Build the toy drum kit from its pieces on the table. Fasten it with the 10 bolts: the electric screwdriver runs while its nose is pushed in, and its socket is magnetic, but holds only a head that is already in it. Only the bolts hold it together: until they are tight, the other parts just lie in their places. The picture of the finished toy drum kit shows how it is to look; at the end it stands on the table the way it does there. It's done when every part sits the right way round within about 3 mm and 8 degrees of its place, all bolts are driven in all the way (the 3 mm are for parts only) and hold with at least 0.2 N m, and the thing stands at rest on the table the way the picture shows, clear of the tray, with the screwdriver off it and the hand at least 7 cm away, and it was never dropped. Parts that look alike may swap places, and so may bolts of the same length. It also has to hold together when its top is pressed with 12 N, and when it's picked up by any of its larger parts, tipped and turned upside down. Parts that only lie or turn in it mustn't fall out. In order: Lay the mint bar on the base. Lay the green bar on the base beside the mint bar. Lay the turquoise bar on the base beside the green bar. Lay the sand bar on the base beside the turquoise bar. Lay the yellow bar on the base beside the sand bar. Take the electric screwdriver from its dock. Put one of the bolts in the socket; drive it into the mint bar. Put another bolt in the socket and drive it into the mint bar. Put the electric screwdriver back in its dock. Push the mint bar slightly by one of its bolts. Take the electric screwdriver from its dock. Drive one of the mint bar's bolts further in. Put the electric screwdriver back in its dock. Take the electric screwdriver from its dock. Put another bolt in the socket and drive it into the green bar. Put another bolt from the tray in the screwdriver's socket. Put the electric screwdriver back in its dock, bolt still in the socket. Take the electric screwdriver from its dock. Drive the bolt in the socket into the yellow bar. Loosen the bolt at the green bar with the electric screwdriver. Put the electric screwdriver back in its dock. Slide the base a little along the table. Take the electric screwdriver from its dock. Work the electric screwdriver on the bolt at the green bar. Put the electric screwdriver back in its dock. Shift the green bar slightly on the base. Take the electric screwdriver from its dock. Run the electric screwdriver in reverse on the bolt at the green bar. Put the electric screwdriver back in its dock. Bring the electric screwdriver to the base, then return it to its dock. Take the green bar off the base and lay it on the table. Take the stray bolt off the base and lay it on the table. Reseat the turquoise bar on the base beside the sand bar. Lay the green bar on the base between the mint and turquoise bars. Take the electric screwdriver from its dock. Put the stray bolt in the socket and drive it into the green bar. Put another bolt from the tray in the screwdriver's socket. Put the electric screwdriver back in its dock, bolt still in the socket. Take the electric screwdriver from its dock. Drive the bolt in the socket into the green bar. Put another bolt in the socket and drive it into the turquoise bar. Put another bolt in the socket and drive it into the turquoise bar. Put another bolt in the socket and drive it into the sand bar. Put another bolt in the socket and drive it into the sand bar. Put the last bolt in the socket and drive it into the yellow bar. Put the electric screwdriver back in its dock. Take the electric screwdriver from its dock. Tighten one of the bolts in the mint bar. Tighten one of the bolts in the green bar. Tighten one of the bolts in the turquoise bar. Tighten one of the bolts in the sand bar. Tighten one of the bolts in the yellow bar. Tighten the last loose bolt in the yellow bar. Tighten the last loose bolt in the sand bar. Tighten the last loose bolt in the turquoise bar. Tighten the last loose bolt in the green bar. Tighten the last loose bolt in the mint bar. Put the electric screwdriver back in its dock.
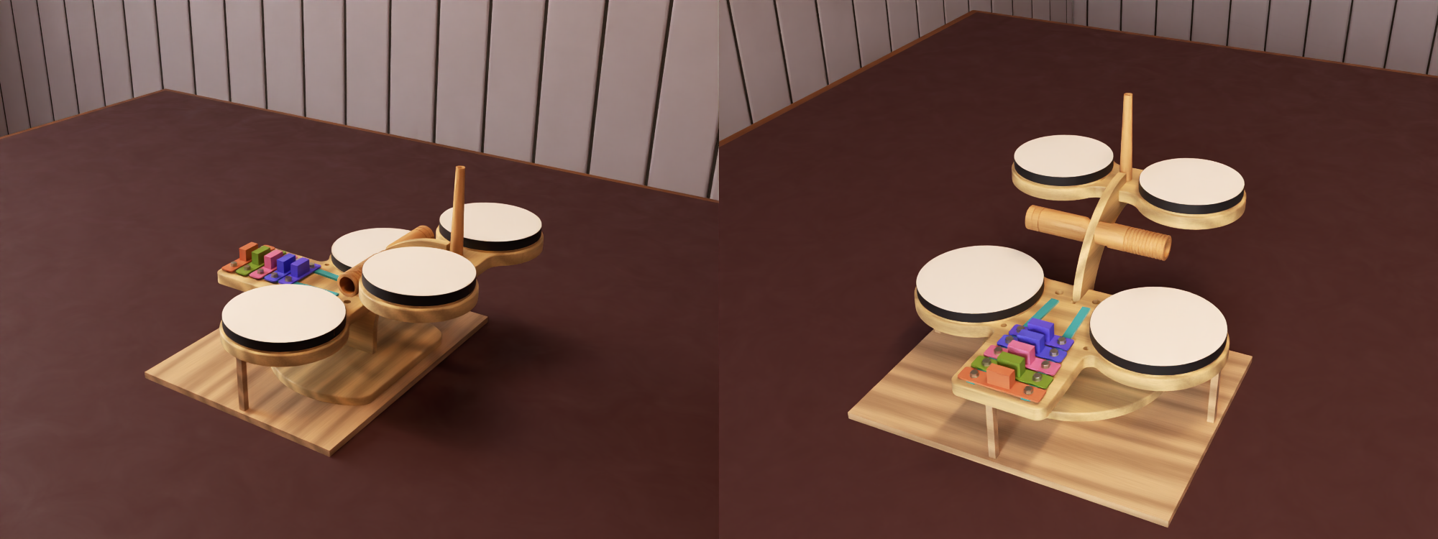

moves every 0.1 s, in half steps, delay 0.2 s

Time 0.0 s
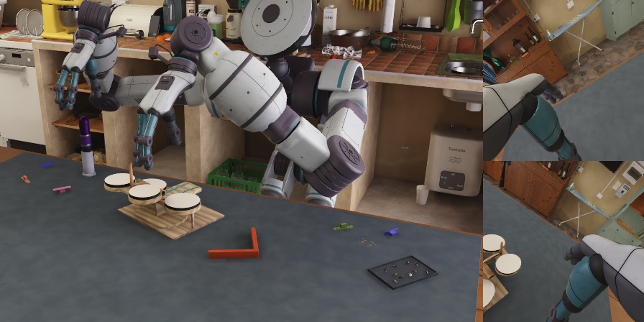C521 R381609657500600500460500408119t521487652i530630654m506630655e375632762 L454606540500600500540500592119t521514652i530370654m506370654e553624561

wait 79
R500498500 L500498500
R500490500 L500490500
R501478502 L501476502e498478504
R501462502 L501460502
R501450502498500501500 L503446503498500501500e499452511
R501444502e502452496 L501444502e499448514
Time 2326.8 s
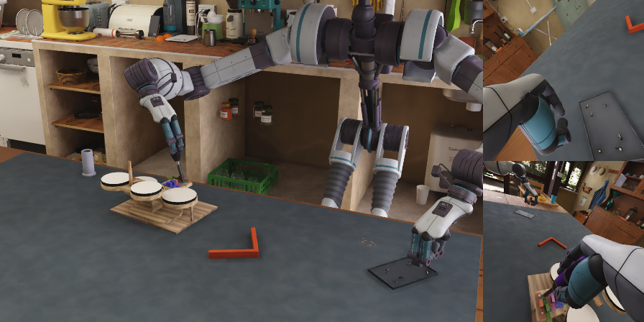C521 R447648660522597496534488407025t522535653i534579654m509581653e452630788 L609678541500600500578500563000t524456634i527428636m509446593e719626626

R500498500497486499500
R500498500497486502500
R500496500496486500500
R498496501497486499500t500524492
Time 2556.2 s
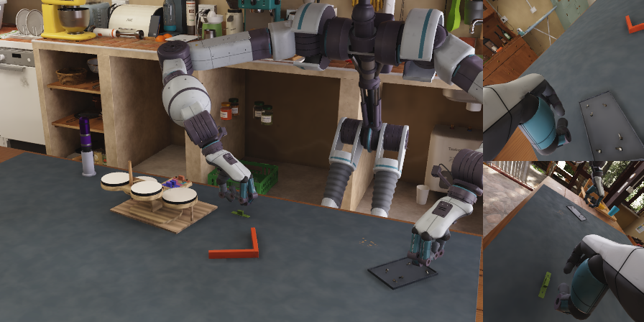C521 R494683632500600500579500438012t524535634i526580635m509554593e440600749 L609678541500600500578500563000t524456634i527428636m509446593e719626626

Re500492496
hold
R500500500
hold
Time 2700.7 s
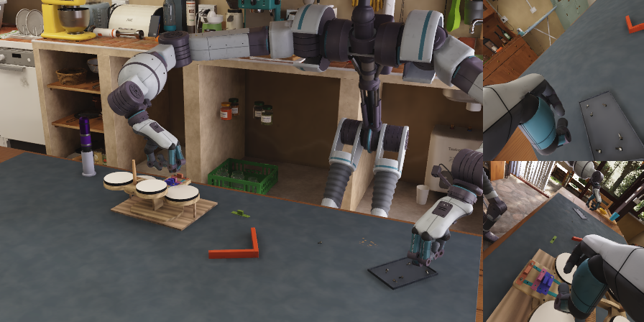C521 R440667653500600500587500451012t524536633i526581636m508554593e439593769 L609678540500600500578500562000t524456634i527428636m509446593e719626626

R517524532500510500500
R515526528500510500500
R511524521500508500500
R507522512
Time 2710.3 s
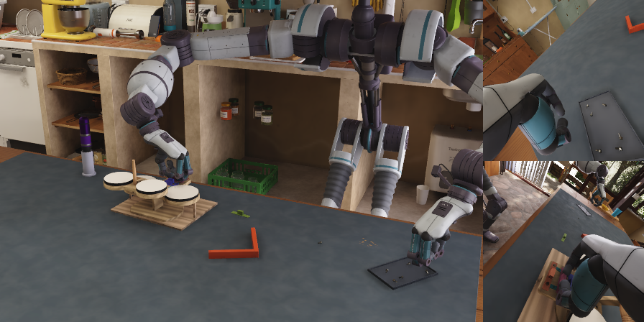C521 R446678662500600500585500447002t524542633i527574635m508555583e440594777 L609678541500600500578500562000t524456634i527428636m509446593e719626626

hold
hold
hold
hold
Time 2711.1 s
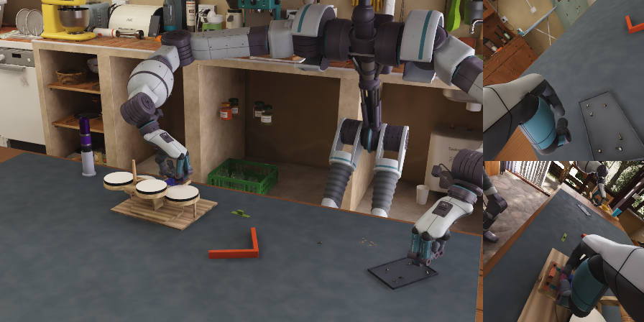C521 R446678662499600500585500447002t524542633i527574635m508555583e440594777 L609678541500600500578500562000t524456634i527428636m509446593e719626626

R498498497
hold
hold
hold
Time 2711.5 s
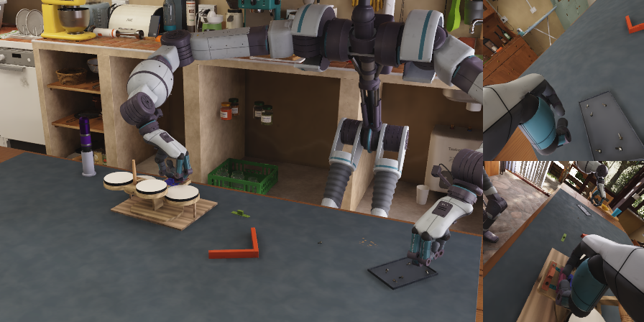C521 R445677662499600500585500447002t524542633i527574636m508555583e440594777 L609678541500600500578500562000t524456634i527428636m509446593e719626626

R498502501
hold
Rt500503499
hold
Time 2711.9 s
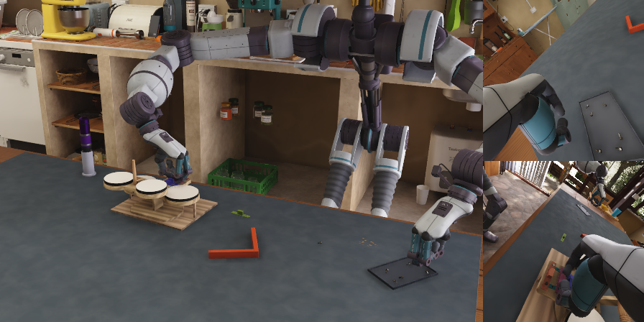C521 R445677662499600500585500447001t524543633i527574635m508555583e440594777 L609678541500600500578500563000t524456634i527428636m509446593e719626626

hold
hold
hold
hold
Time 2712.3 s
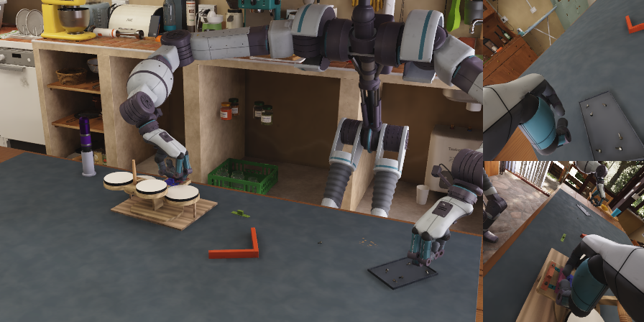C521 R445677662500600500585500447001t524543633i527574635m508555583e440594777 L609678541500600500578500563000t524456634i527428636m509446593e719626626

hold
hold
hold
hold
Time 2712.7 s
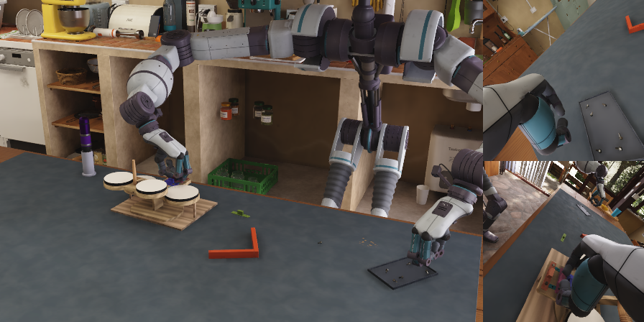C521 R445677662500600500585500447001t524543633i527574635m508555583e440594777 L609678541500600500578500563000t524456634i527428636m509446593e719626626

hold
Rt500501500i500499500m500500502
R500504500t500499500i500501500m500499505
Rt500497500i499503500m500499506
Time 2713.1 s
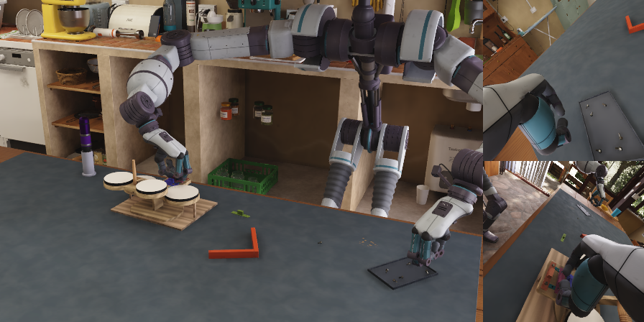C521 R445677662500600500585500447001t524543633i527574635m509555584e440594777 L609678541500600500578500563000t524456634i527428636m509446593e719626626

Rt500496500i499504500m500500505
Rt500495500i499505500
Rt500496500i499504500m500500503
hold
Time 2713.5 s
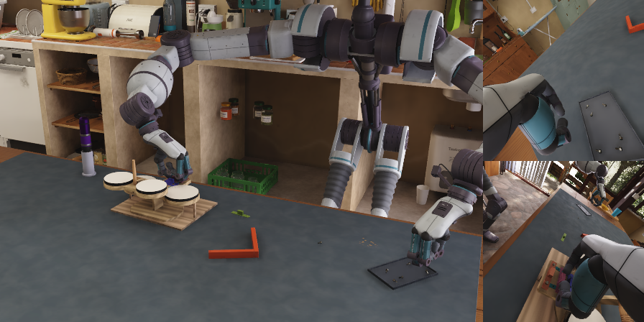C521 R445678662500600500585500447008t524538633i526579635m509554590e440594777 L609678541500600500578500562000t524456634i527428636m509446593e719626626

Ri500501500m500500502
hold
R500498500
hold
R500496500
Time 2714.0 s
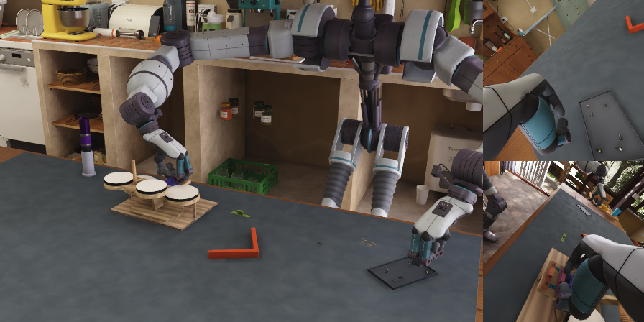C521 R445677662500600500585500447011t524536633i526581635m509554592e440594777 L609678541500600500578500562000t524456634i527428636m509446593e719626626

R500494500
R500488500
R499480498
R497472492
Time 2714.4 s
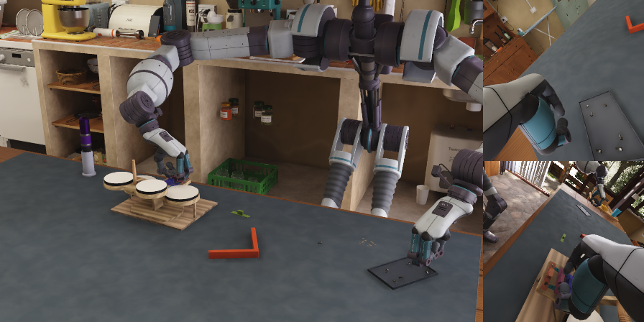C521 R445676662500600500585500448011t524536633i526581635m509554592e440594777 L609678541500600500578500563000t524456634i527428636m509446593e719626626

R492470484499498498500e497490483
R485472472499496498500
R480476468500494500500
R483482466
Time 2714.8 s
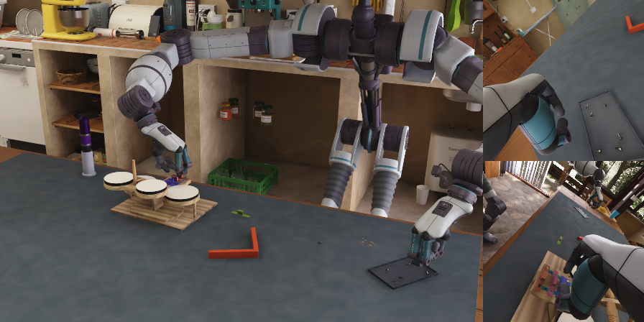C521 R443670659500600499586500449011t524536633i526581635m509554592e439592775 L609678541500600500578500563000t524456634i527428636m509446593e719626626

R485486472502496499500
R489488479
R494492487501498502500
hold
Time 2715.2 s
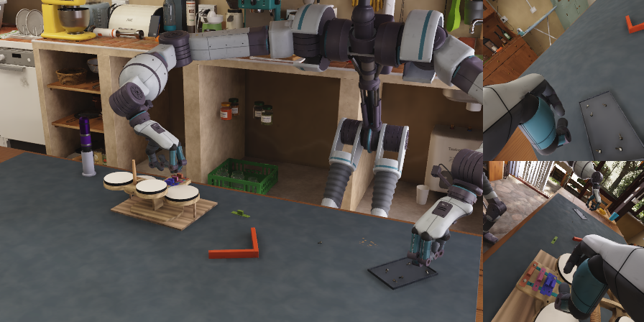C521 R440666652501600500587499451011t524536633i526581635m509554592e439593768 L609678540500600500578500563000t524456634i527428636m509446593e719626626

hold
hold
hold
hold
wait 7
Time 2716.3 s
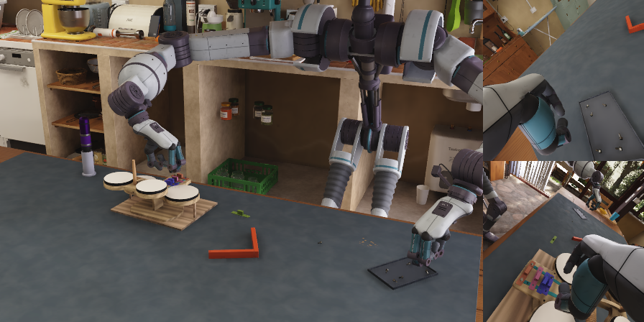C521 R440666652500600500588500452011t524536633i526581635m509554592e439593767 L609678541500600500578500562000t524456634i527428636m509446593e719626626

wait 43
R502500503t501499501i500501500
R504502510
R508508516t500499500
R515514524
R519518531
R519520535
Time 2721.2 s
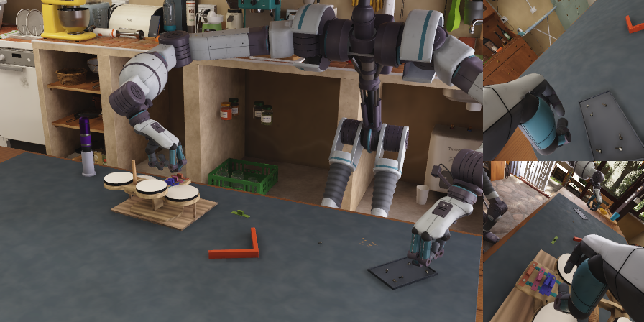C521 R441667654500600500588500452012t524535633i526581635m509554592e439593770 L609678541500600500578500562000t524456634i527428636m509446593e719626626

R518522533
R513520529499500498500
R510522520
R503522512
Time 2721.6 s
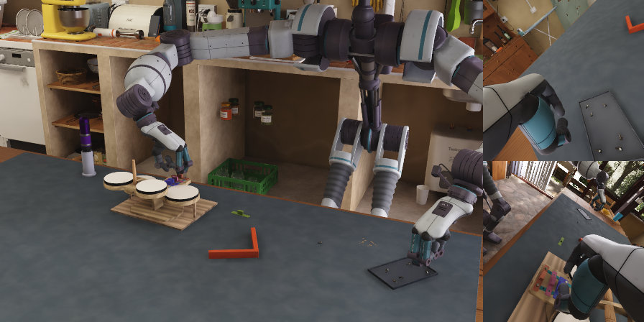C521 R445672661500600500587500452012t524535633i526581635m509554592e440593777 L609678541500600500578500562000t524456634i527428636m509446593e719626626

R500522504
R498522501e500498496
R500518500
R498512501
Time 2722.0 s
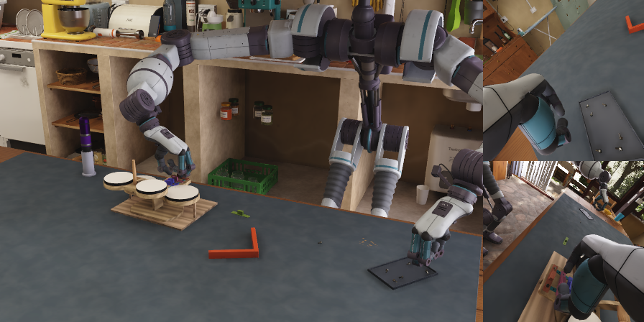C521 R446676663500600500587500452012t524535633i526581635m509554592e440594778 L609678541500600500578500563000t524456634i527428636m509446593e719626626

hold
R500502500
hold
hold
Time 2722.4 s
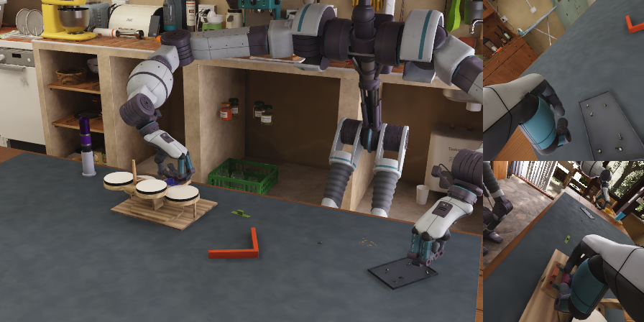C521 R446678663501600500588500452012t524535633i526581635m509554592e440594777 L609678541500600500578500563000t524456634i527428636m509446593e719626626

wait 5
R500502500
R500504500
R500504500
hold
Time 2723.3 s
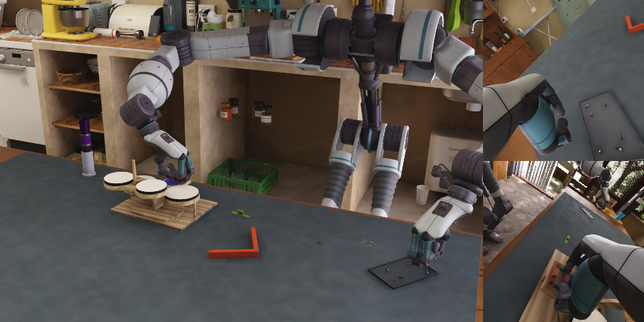C521 R446678663501600500588499452012t524535633i526581635m509554592e440594777 L609678541500600500578500563000t524456634i527428636m509446593e719626626

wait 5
Rt500502500i500498500
R500500500t500501500i500499500
R500498500t500503499i500498499m500500498
Rm500499496
R501498497
Ri500499500m500500496
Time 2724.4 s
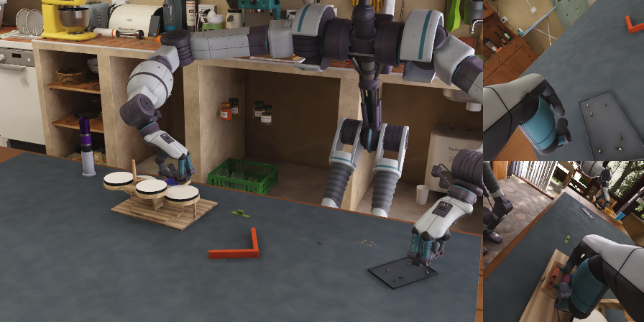C521 R446678663500600500588500452009t524538632i526579634m509554590e440594777 L609678541500600500578500562000t524456634i527428636m509446593e719626626

R500498500m500500496
hold
Rt500501500i500499500m500501497
hold
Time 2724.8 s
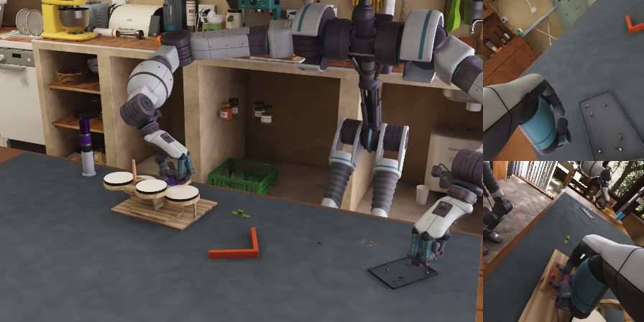C521 R446678663500600500588500452007t524539632i526579634m509554586e440594777 L609678541500600500578500562000t524456634i527428636m509446593e719626626

Ri500499500m500501498
Rt500501500i500499500
Rt500501500i500499500
Ri500499500
Rt500501500i500499500
hold
Rt500502500i500499500
hold
Ri500499500
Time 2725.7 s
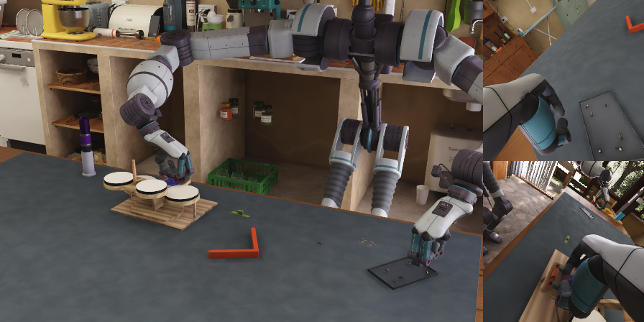C521 R446678663500600500588500452003t524541632i527576634m509555583e440594777 L609678541500600500578500562000t524456634i527428636m509446593e719626626

hold
Rt500501500i500499500
Ri500499500
hold
Rt500502500
Ri500498500
hold
R499500498
R499496498
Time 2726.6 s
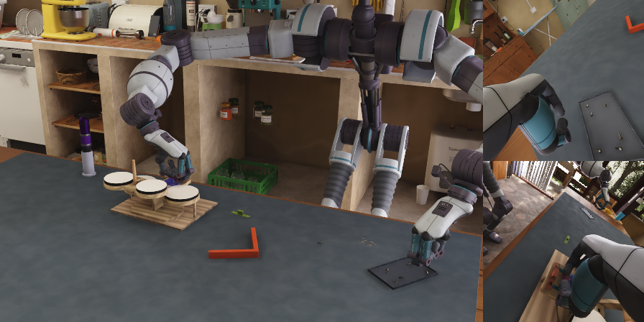C521 R446678663500600500588500452003t524542633i527575635m509555583e440594777 L609678541500600500578500562000t524456634i527428636m509446593e719626626

R499486498
R500474500500502500500t500502499i500498499
R499466498500504500500
R498468497500506500500
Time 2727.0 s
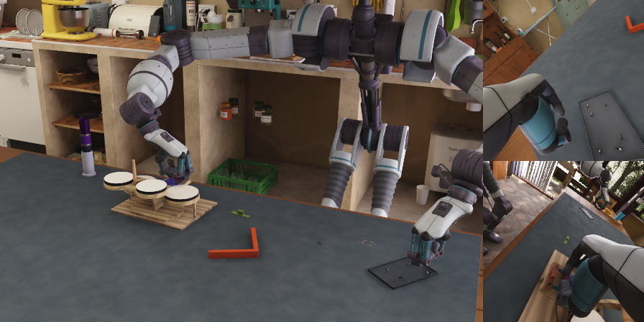C521 R446676663500600500587500451003t524542633i527575635m509555583e440593778 L609678541500600500578500562000t524456634i527428636m509446593e719626626

R498480497500506500500
R499496498500504500500
R499504498
hold
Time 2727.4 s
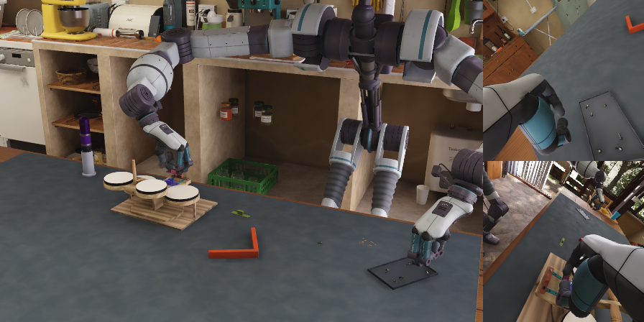C521 R446671663500600500585500448003t524542633i527575635m509555583e440592779 L609678541500600500578500562000t524456634i527428636m509446593e719626626

hold
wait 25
R501502502
R502504503
R503506505
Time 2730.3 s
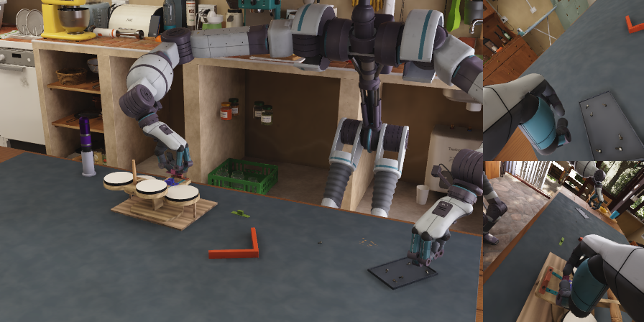C521 R446671662500600500585500448003t524542633i527575635m509555583e440592779 L609678541500600500578500563000t524456634i527428636m509446593e719626626

R502508503
R501514502
R500520500
R500524500
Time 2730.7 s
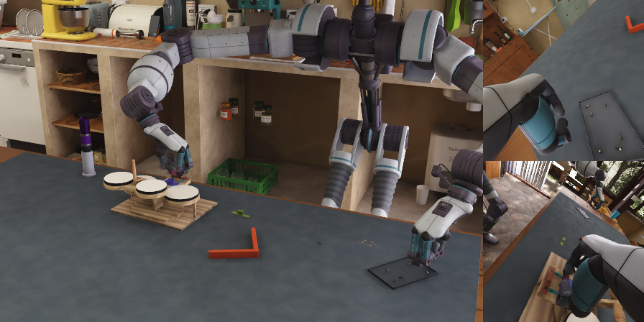C521 R446674663500600500585500448003t524542633i527575635m509555583e440593779 L609678541500600500578500562000t524456634i527428636m509446593e719626626

R500522500
R500514500
R500506500
R500502500
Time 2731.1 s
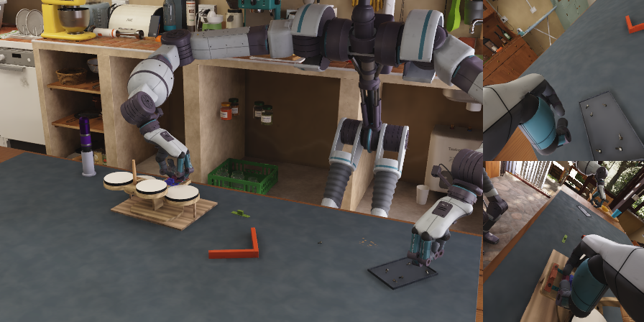C521 R446678663500600500585500448003t524542633i527575635m509555583e440594779 L609678541500600500578500562000t524456634i527428636m509446593e719626626

hold
hold
hold
hold
hold
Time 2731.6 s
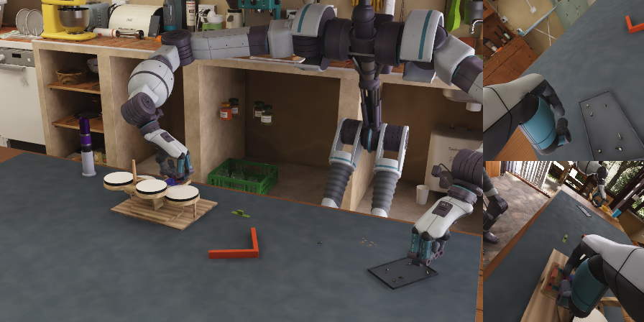C521 R446678663500600500585500448003t524542632i527575634m509555583e440594779 L609678541500600500578500562000t524456634i527428636m509446593e719626626

hold
hold
hold
hold
hold
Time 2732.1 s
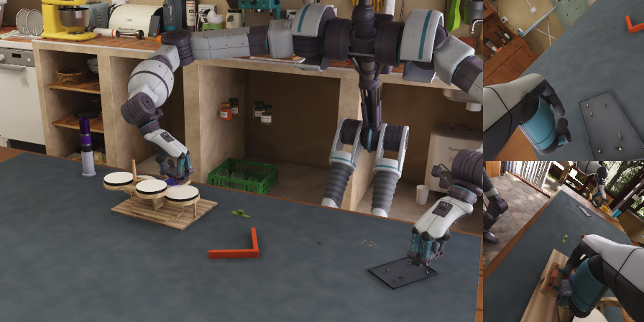C521 R446678663500600500585500448002t524542632i527575635m509555583e440594779 L609678541500600500578500563000t524456634i527428636m509446593e719626626

hold
hold
hold
R499500498
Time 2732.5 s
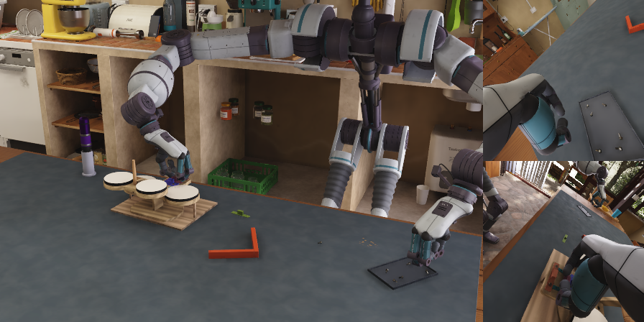C521 R446678663500600500585500448002t524542632i527575635m509555583e440594779 L609678541500600500578500562000t524456634i527428636m509446593e719626626

hold
R501500497
hold
R500502500
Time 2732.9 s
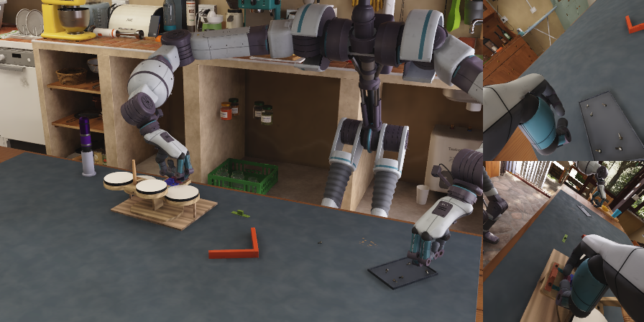C521 R446678663500600500585500448002t524542632i527575635m509555583e440594778 L609678541500600500578500562000t524456634i527428636m509446593e719626626

hold
hold
hold
R499502498
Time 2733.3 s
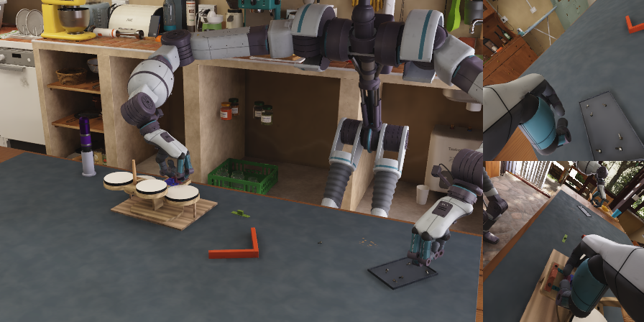C521 R446678663500600500585500448001t524543632i527574634m509555583e440594778 L609678541500600500578500563000t524456634i527428636m509446593e719626626

Rt500501500
hold
hold
Rt500501500i500499500
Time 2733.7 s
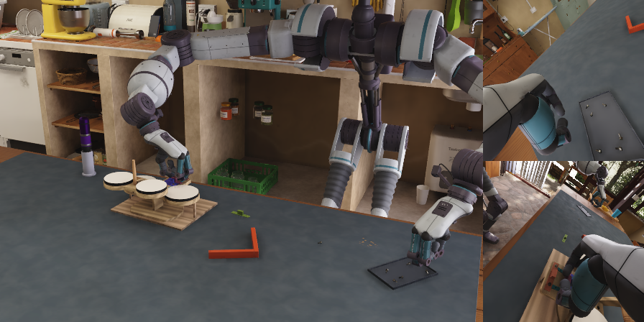C521 R446678663500600500585500448000t524543632i527573634m509555583e440594778 L609678541500600500578500563000t524456634i527428636m509446593e719626626

hold
Rt500501500
Rt500501500i500499500
hold
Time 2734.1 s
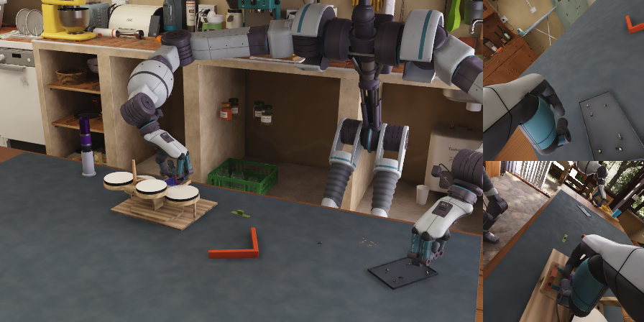C521 R446678663500600500585500448000t524544632i527573634m509555583e440594778 L609678541500600500578500563000t524456634i527428636m509446593e719626626

Rt500501500
R500500500m500500501
Rt500497501i499503501m500500504
Rt500493501i499507501m500500507
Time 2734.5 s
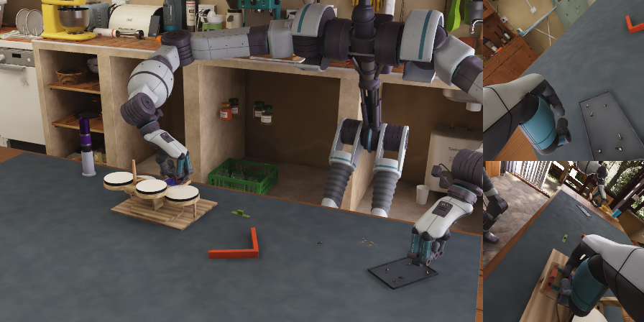C521 R446678663500600500585500448000t524545632i527572634m509555583e440594778 L609678541500600500578500563000t524456634i527428636m509446593e719626626

Rt500492501i499508501m500500508
Rt500494500m500500506
Rt500497500
hold
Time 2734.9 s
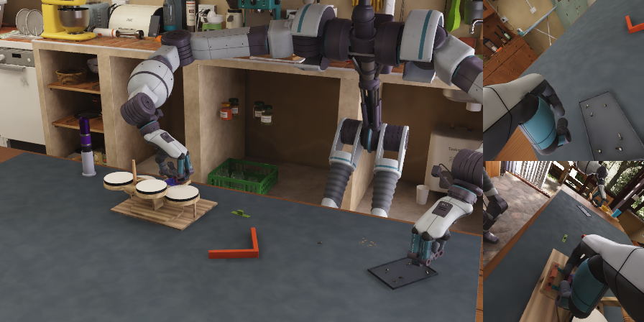C521 R446678663500600500585500448009t524538633i526579635m509554591e440594778 L609678541500600500578500562000t524456634i527428636m509446593e719626626

hold
R500498500
hold
R500498500
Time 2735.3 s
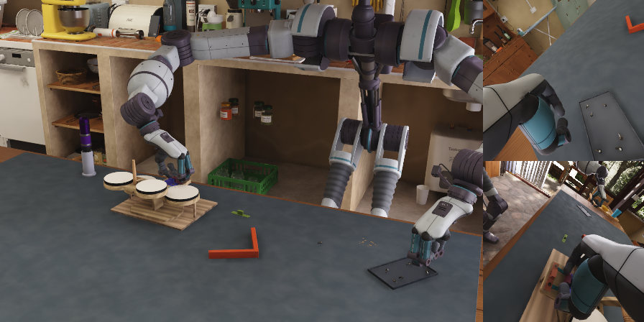C521 R446678663500600500585500448011t524536633i526580635m509555593e440594778 L609678541500600500578500562000t524456634i527428636m509446593e719626626

R500496500
R500490500
R500482500
R498476497
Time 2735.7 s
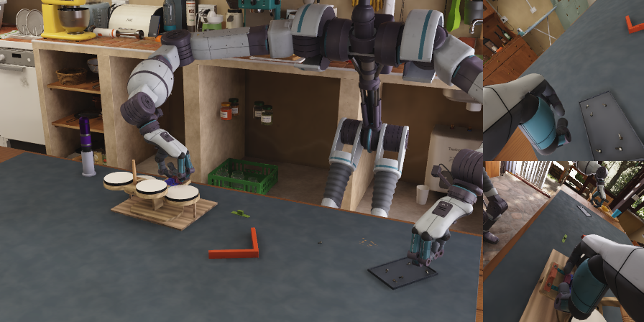C521 R446677663500600500585500448011t524536633i526580635m509555593e440594778 L609678541500600500578500562000t524456634i527428636m509446593e719626626

R493472493
R487470482500498500500e497490483
R482474471500496500500
R480478463500496500500
